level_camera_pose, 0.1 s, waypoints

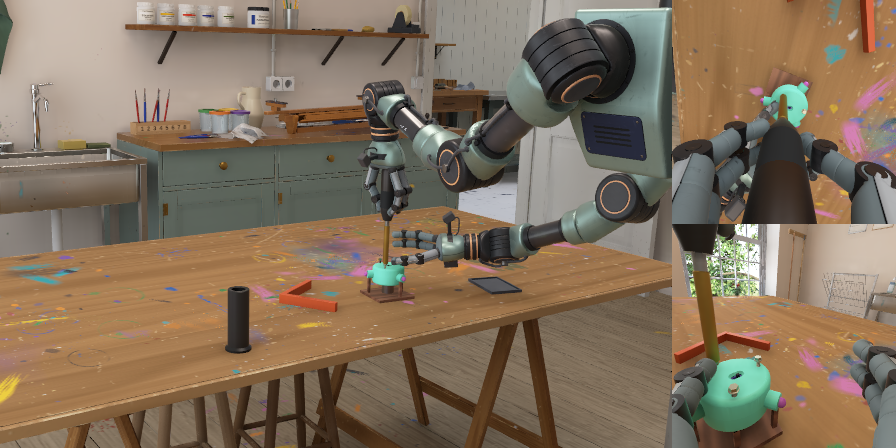R 153 461 1885, -99 9 9, 8 -13 99, 120, tips 0 -69 146, 12 68 147, -12 68 147. L 120 349 1817, 8 99 8, -71 0 71, 23, tips 0 20 145, 12 -20 146, -12 -19 146. Base. Camera 553, 1 21 98, 100 -3 0
R538615721401509509508487599120t500500500i500500500m500500500 L530587704508599508429500571023t500500500i500500500m500500500 B500500500

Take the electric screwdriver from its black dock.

R538615722401509509508487599120t500501500i500499500 L530589704508599508429500570008t500481492i500515495m500515494
